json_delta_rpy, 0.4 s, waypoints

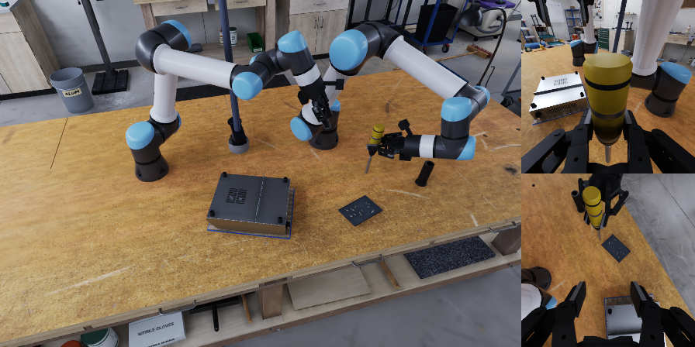R 403 246 389, 22 43 -88, 89 -45 0, 62. L 457 423 281, -67 -68 -30, -72 70 1, 35. Camera 1235 -185 999, -71 17 -69, 25 97 -2

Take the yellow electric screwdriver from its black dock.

{"right": {"position": {"x": 3.1, "y": 7.4, "z": -7.5}, "rotation": {"roll": 0.7, "pitch": -0.2, "yaw": -0.1}}, "left": {"position": {"x": -13.0, "y": -91.4, "z": 1.8}, "rotation": {"roll": 0.4, "pitch": -0.8, "yaw": -1.5}, "grip": 0.01}}
